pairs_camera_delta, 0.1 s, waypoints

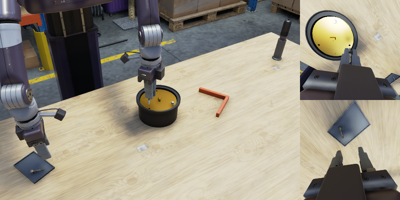R -329 153 904, 8 74 67, -35 -61 72, 46. L 1 -22 1025, 0 79 61, -42 56 -72, 9. Base. Camera 1517, 0 -79 -62

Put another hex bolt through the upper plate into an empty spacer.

R: position x=-13 y=+21 z=-5 rotation rx=-1.8 ry=-0.8 rz=+3.1 | L: position x=+0 y=+4 z=+3 rotation rx=+0.0 ry=+0.1 rz=-0.5 grip=-9 | base forward=+0 left=-1 turn_left=+0.0
